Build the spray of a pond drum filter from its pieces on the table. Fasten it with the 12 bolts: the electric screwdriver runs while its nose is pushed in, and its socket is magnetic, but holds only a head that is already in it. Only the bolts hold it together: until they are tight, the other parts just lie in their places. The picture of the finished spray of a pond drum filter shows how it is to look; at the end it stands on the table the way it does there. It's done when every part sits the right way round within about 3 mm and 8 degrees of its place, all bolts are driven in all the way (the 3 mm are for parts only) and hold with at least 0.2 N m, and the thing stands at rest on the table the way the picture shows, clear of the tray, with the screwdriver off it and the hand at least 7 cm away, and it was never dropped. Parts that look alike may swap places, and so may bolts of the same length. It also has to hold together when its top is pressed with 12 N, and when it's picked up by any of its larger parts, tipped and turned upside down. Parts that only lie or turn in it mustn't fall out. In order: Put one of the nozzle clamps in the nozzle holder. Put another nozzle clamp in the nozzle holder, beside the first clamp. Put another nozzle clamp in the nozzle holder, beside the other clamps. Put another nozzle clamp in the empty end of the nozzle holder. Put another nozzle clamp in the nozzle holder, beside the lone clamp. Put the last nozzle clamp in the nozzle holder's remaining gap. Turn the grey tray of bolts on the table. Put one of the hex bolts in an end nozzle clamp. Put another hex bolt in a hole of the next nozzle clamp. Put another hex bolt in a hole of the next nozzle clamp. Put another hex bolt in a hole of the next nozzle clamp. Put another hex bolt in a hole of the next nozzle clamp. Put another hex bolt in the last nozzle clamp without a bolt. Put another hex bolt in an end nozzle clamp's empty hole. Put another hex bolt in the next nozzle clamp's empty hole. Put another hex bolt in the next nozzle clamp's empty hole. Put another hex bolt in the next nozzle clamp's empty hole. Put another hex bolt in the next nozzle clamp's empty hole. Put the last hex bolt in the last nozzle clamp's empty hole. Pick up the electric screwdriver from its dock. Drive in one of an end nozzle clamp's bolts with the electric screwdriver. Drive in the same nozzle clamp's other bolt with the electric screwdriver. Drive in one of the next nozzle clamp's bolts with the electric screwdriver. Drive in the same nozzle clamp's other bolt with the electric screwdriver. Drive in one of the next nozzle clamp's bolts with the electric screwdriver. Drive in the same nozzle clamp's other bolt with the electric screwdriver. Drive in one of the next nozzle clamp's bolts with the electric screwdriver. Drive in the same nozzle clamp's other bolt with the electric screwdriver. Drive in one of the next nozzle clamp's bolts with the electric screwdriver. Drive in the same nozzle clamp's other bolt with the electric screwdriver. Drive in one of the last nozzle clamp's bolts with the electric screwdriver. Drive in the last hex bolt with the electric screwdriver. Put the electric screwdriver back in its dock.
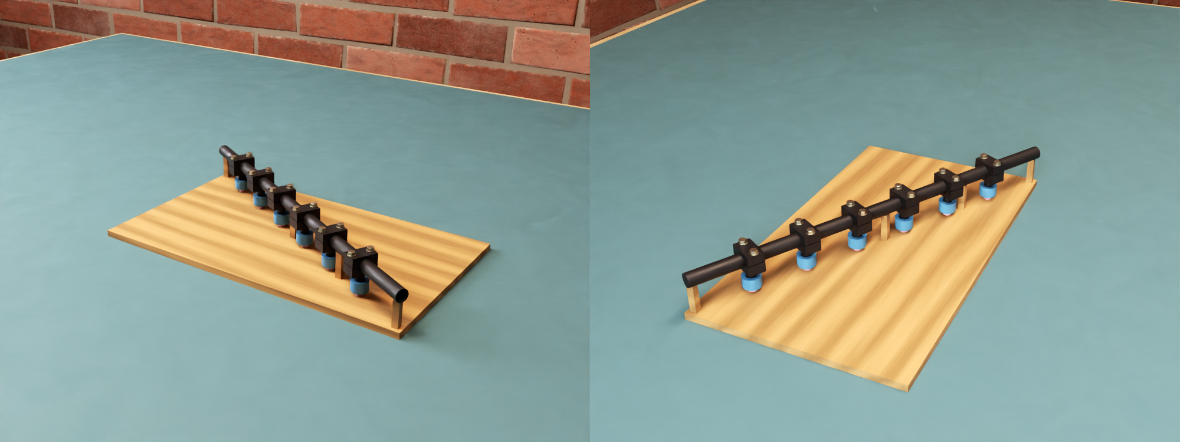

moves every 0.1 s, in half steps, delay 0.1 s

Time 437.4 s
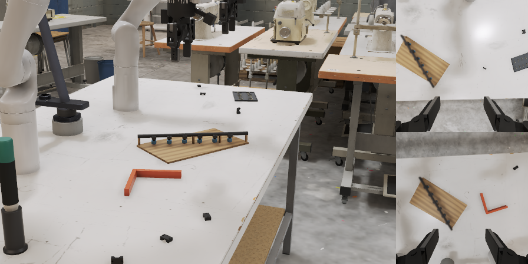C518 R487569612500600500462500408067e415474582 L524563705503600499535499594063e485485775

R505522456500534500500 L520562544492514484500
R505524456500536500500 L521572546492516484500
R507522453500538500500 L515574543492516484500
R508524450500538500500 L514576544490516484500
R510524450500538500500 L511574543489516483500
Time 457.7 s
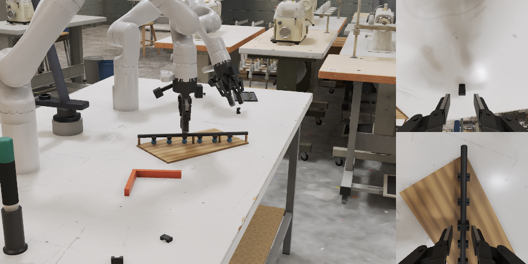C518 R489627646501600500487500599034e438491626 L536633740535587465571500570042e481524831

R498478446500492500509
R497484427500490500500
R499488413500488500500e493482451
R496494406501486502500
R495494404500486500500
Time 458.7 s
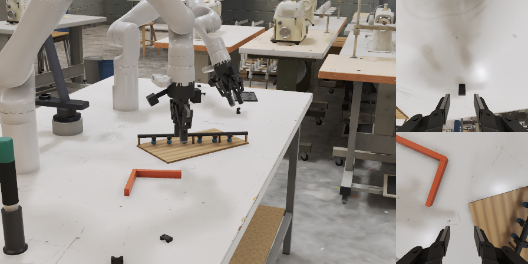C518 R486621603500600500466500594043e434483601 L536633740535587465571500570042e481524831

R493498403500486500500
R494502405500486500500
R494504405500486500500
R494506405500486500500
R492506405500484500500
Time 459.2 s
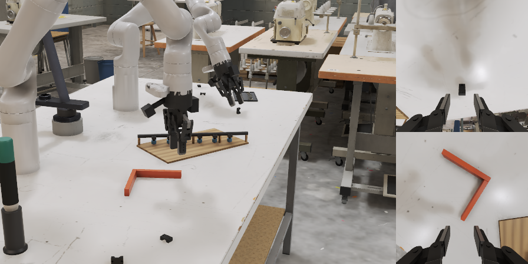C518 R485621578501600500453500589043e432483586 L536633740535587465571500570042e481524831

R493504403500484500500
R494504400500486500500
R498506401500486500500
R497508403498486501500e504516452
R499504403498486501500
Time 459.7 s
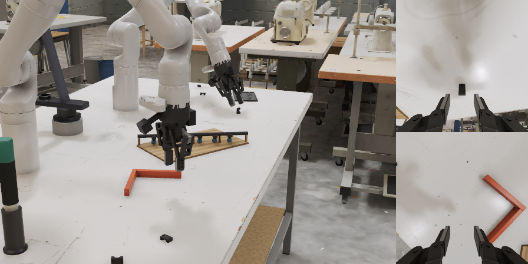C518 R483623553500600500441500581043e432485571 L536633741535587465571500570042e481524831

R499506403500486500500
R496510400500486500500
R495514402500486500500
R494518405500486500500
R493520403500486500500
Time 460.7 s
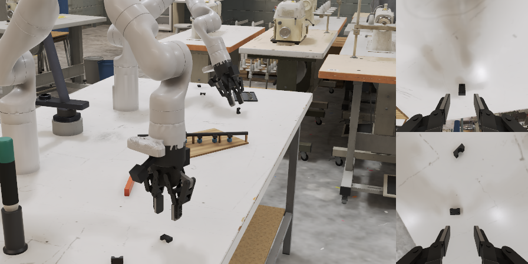C518 R481631504500600500423500564043e431500540 L536633741535587465571500570042e481524831

R497516473498496501500
R498512488
R499508496
R500504500
hold
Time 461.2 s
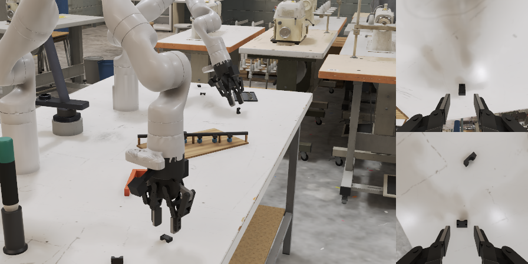C518 R481634499500600500422500562043e432504535 L536633740535587465571500570042e481524831

hold
hold
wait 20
R499504498
R499508498
R499516498
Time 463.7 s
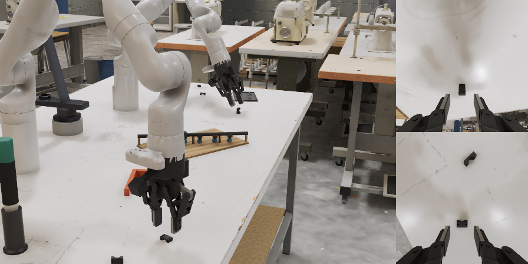C518 R481634499500600499422501562043e432504536 L536633740535587465571500570042e481524831

R500520500
R500522500
R498518501
R500512500
R500506500
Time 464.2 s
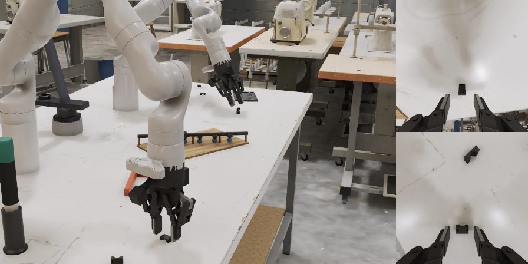C518 R481639499500600499422501562043e433507534 L536633740535587465571500570042e481524831

hold
R500500500
R500500500500500500469
hold
hold
hold
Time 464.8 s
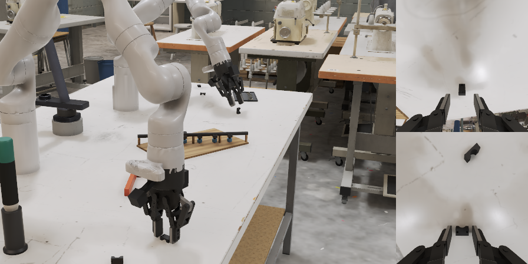C518 R481640499500600499422501562026e433507534 L536633741535587465571500570042e481524831

hold
hold
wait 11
R500496500
R500492500
R501484504
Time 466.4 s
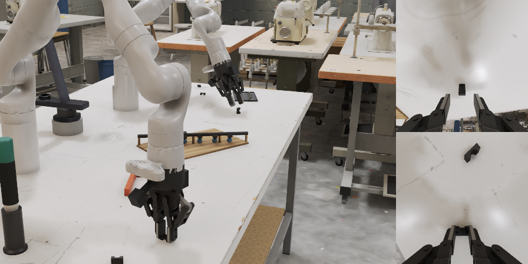C518 R481640499500600499422501562022e433507534 L536633741535587465571500570042e481524831

R501478510
R500472523500502500500
R499470539500506500500
R498470560500510500500
R497474575500512500500
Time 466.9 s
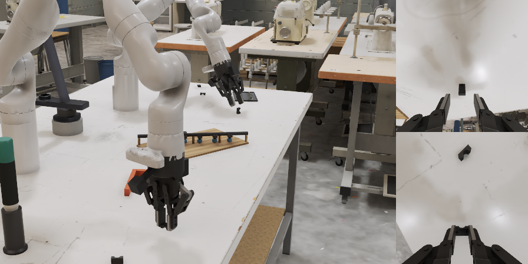C518 R481634503500600499423501564022e432502538 L536633741535587465571500570042e481524831

R496476589500512500500e501458563
R493476594500514500500
R495478599501514502500
R498482601501514502500
R500484600501514502500
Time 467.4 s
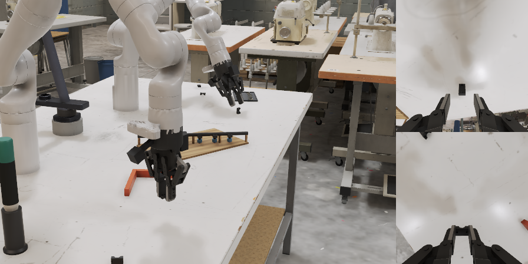C518 R480627526501600499431501573022e431491554 L536633740535587465571500570042e481524831

R498486596500516500500
R496488597502516499500
R495490599502514499500
R497492599500514500500
R497496599500514500500
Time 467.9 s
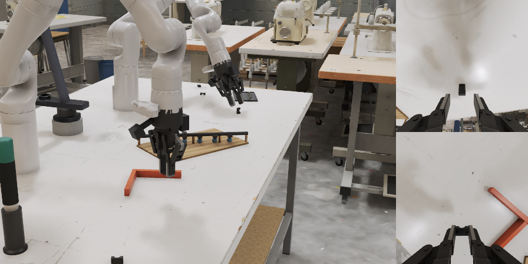C518 R479624552500600500442500581022e430485569 L536633741535587465571500570042e481524831

R497496599500514500500
R498494594500514500500
R498494594500514500500
R494494596502514499500
R495494599500514500500
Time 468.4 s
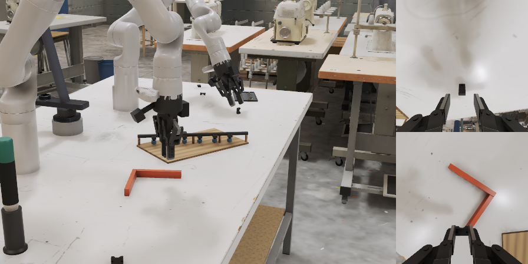C518 R478623577500600500453501588022e430481584 L536633740535587465571500570042e481524831

R495494598500514500500
R495496598500514500500
R498496594500516500500
R499498598500516500500
R496500601500514500500
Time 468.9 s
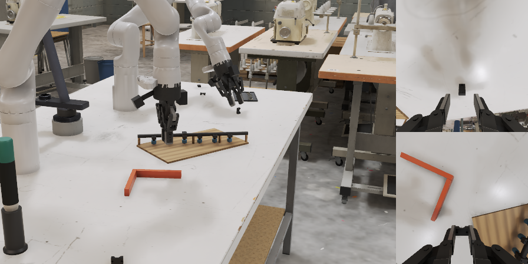C518 R477621602500600499465501594022e428480599 L536633740535587465571500570042e481524831

R494500602502514499500
R496500595502514499500e496506559
R499502592500514500500
R501506591500514500500
R500512583500512500500
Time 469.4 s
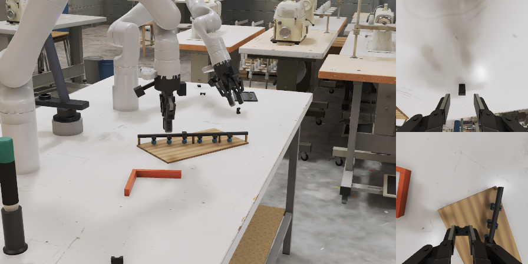C518 R476621628501600500478500598022e427481614 L536633741535587465571500570042e481524831

R502516570500510500500
R499518551500508500500
R502518535502506499500
R500518519
R501514510
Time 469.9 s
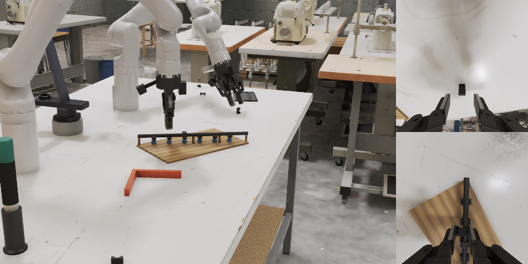C518 R476625644501600499487501599022e429485625 L536633740535587465571500570042e481524831

hold
R498504501
R499500498
hold
hold
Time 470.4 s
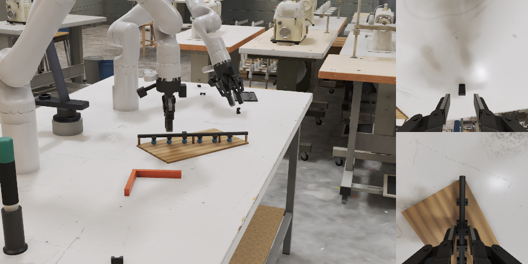C518 R476627645501600500487500599022e430486625 L536633741535587465571500570042e481524831

R500500500
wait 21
R500502500
R498504501498502501500
R497508499
R498512501499500503500
R499514498
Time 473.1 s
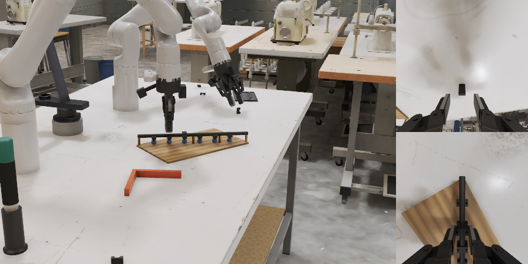C518 R476628645500600500488501599022e431486626 L536633740535587465571500570042e481524831

R500512500
R500508500500502500500
R500506500
R500504500
hold
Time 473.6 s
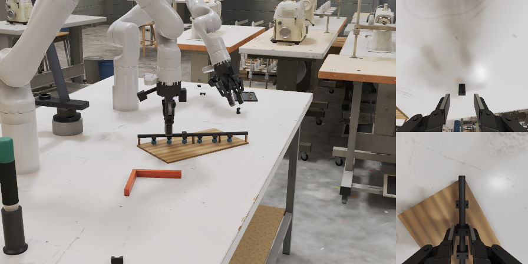C518 R476630645499600499489501599022e433488627 L536633741535587465571500570042e481524831

hold
hold
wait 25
R502500499
hold
R502500499500500500514
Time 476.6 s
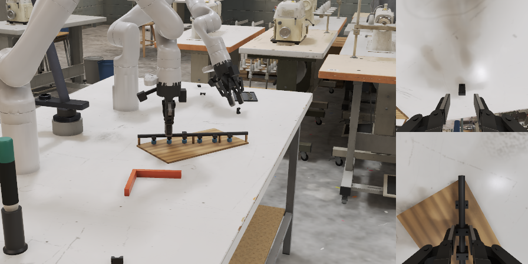C518 R476631645499600499489501599022e433488627 L536633741535587465571500570042e481524831

R500500500500500500511
hold
hold
hold
hold
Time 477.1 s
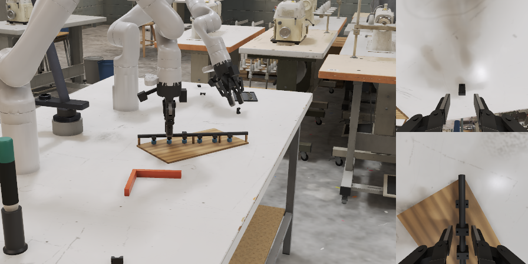C518 R476631645499600499489501599034e433488627 L536633740535587465571500570042e481524831

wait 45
R500498500
R500494500
R501488497500498500500
R499480492
R498476477500494500500
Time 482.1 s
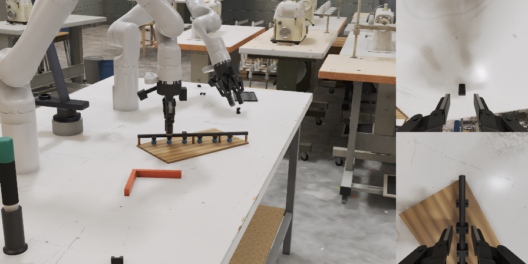C518 R476629645499600499488501599034e432488627 L536633740535587465571500570042e481524831

R498474458500490500508
R494478436500484500500
R490484419500480500500
R488488407500476500500
R487490398500474500500
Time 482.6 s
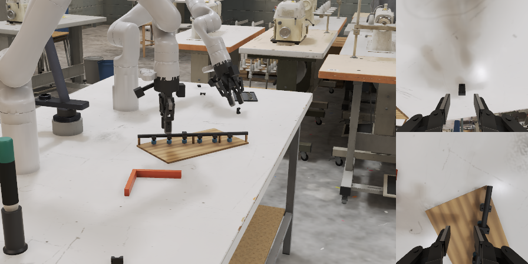C518 R475624630500600499475501597042e429483617 L536633741535587465571500570042e481524831

R485490393500474500500
R489488391500474500500
R489490393501474502500
R489498393501474502500
R486502395500474500500
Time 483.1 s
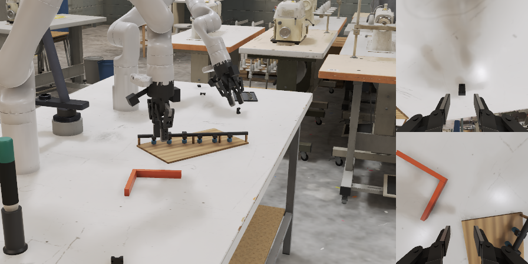C518 R472621602500600499452501588042e425478599 L536633741535587465571500570042e481524831

R489500398500474500500
R490498400500474500500
R490500400500474500500
R490502400500474500500
R488504396500474500500
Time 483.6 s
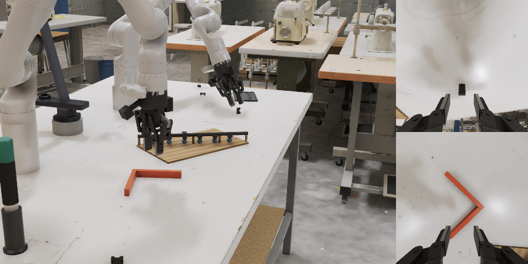C518 R469621576500600499433501574042e423478583 L536633741535587465571500570042e481524831

R486504395500474500500
R486502395500474500500
R486504395500474500500
R483504393500474500500e491514444
R488506396500474500500
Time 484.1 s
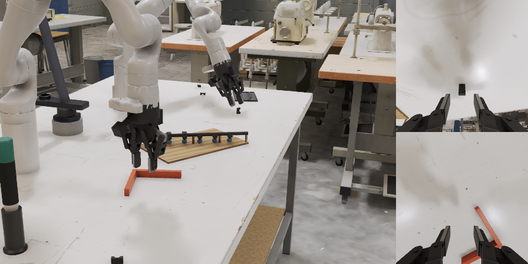C518 R465622548500600500417501556042e420480567 L536633741535587465571500570042e481524831

R495510398500474500500
R496512400500474500500
R492508395498474501500
R489508393500474500500
R488508396500474500500
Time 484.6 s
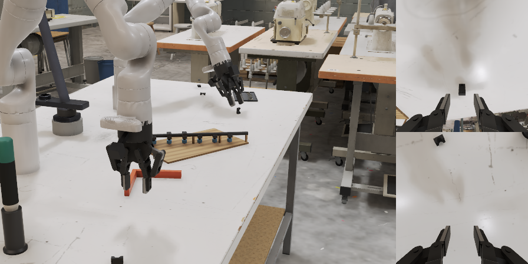C518 R463624521500600499406500534042e417485551 L536633740535587465571500570042e481524831

R491510399500474500500
R494512400500474500500
R491514399500474500500
R487514398500474500500
R489516404500476500500
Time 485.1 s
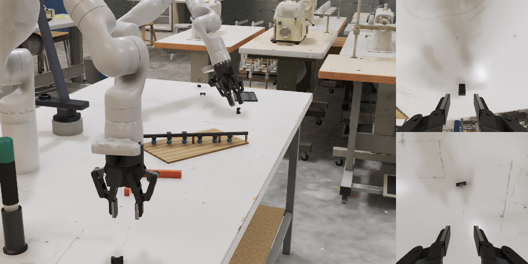C518 R460627495500600500401500511042e414495533 L536633740535587465571500570042e481524831

R491522414500480500500
R494524434499484498500
R496522453497488499500
R498518471498492501500
R500514487
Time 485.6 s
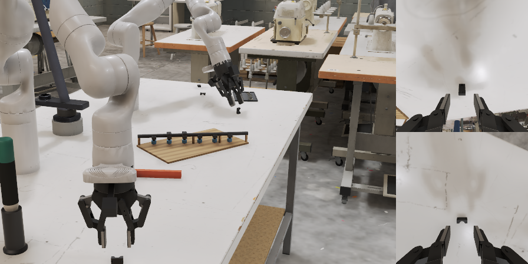C518 R458632477501600500400501495042e411506521 L536633740535587465571500570042e481524831

R497508497
hold
R500500500
hold
hold
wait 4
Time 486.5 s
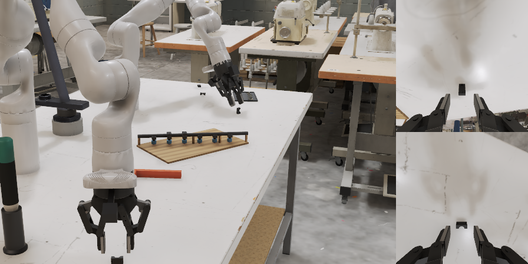C518 R458634476500600500400500494042e411508519 L536633741535587465571500570042e481524831

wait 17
R500502500
R500506500
R499512503
R499518503
R501520504
R503518503
R503514503
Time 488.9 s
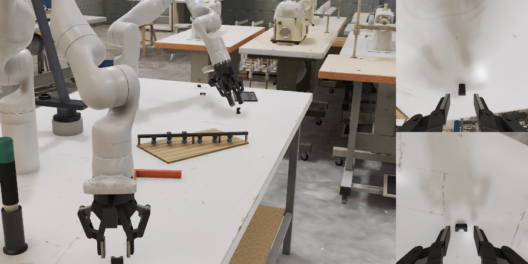C518 R458637476500600500400500495042e412509518 L536633741535587465571500570042e481524831

R500508500
R500506500
hold
hold
R500500500500500500470
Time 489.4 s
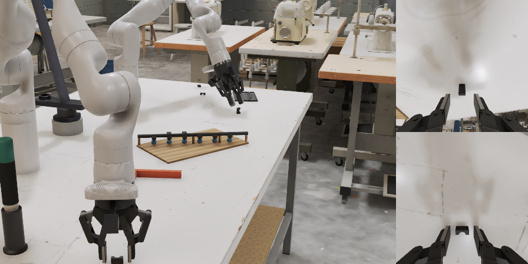C518 R458639477500600500400500494042e413510518 L536633741535587465571500570042e481524831

hold
hold
hold
R500500500
hold
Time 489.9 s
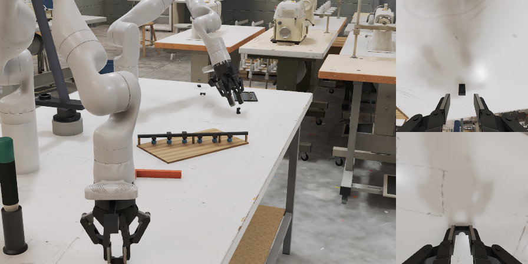C518 R458639477500600500400500494022e413510518 L536633741535587465571500570042e481524831

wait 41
R500498500
R502494499
R505488502
R508484512
R516480528
R522476543
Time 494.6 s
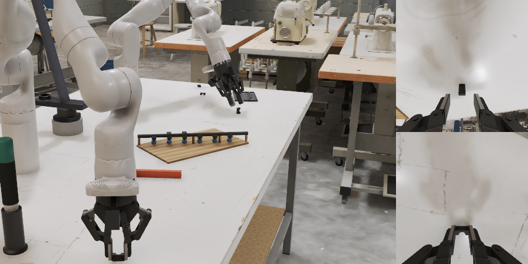C518 R459637477500600500400500495023e413509519 L536633741535587465571500570042e481524831

R528476556502500499500
R534480566
R540484577504500501500
R544482582
R540484581503500501500
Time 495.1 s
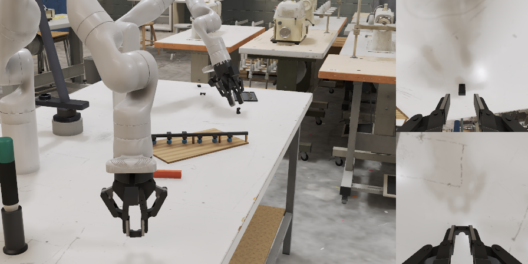C518 R467632493501600501400501494023e417502527 L536633740535587465571500570042e481524831

R539488586504500501500e528478543
R537494585
R537494580
R534496577
R535498579502500499500
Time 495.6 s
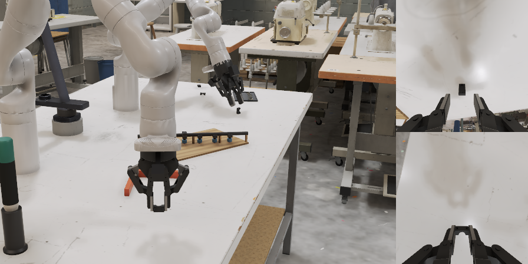C518 R477629514500600503400500495023e424497537 L536633741535587465571500570042e481524831

R536502583
R535510587
R538514588
R541516585497498499500
R541518579496498499500
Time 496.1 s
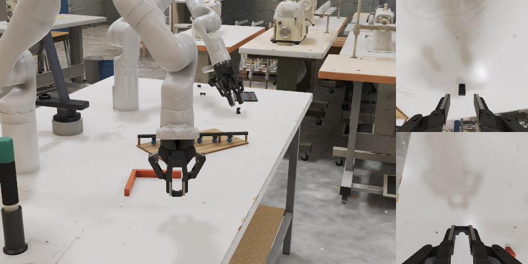C518 R487630536500600504400500495023e432496547 L536633741535587465571500570042e481524831

R534522573496500499500
R527524558
R521524546497500499500
R516518528
R508512516
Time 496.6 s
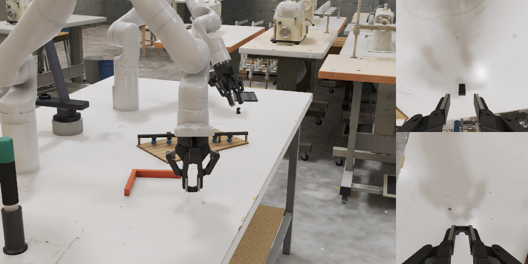C518 R495636553500600501400501494023e442498557 L536633740535587465571500570042e481524831

R502506506498500501500
R501502504
hold
hold
hold
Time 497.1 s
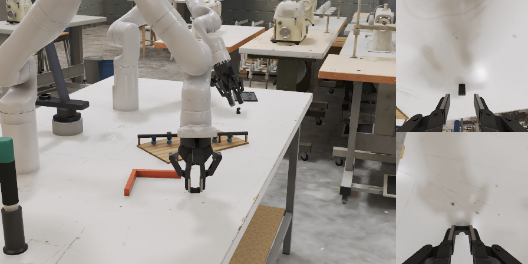C518 R496638555500600500400500494023e444499559 L536633741535587465571500570042e481524831

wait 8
R500502500
hold
R499504498
R499506498
R500506500
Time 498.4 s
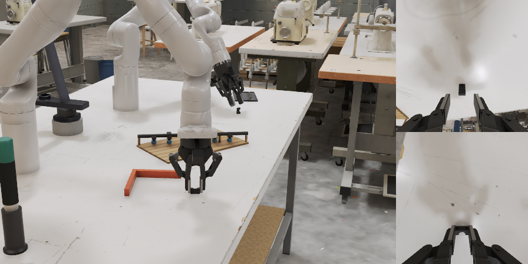C518 R496638555500600500400500494023e444499559 L536633740535587465571500570042e481524831

R500504500
R500502500
hold
R500502500500500500519
hold
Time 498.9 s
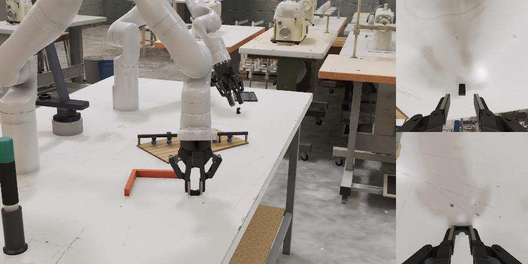C518 R496639555500600500400500494023e445500559 L536633740535587465571500570042e481524831

hold
hold
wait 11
R500498500
R500496500502500499500
R500494500504500499500
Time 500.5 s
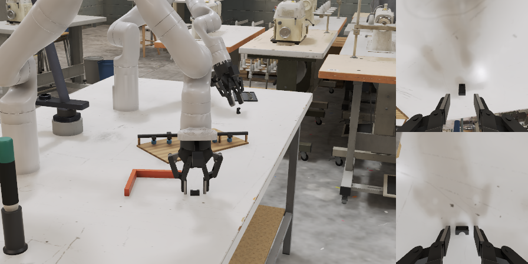C518 R496639555500600500400500494042e445500559 L536633740535587465571500570042e481524831

R499494498509500501500
R502492499513500502500
R501492497520500501500
R501494497524500502500
R499496496529500503500
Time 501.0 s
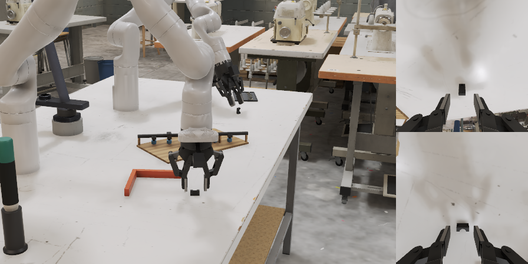C518 R496637555500599511400500494042e442501552 L536633741535587465571500570042e481524831

R497498499532500501500
R497498497534500501500
R497498499535500502500
R499498498533500503500
R499500498533500503500
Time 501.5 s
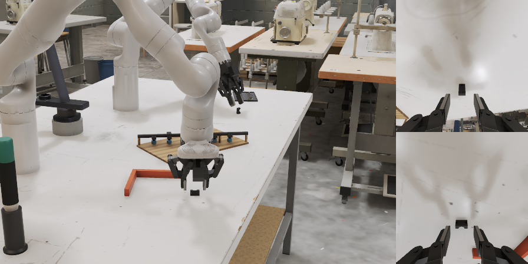C518 R496636554498593538400500494042e437511534 L536633741535587465571500570042e481524831

R501500497534500501500
R501500497534502501500
R499502496533500503500
R499502498533500503500
R501504496535500502500
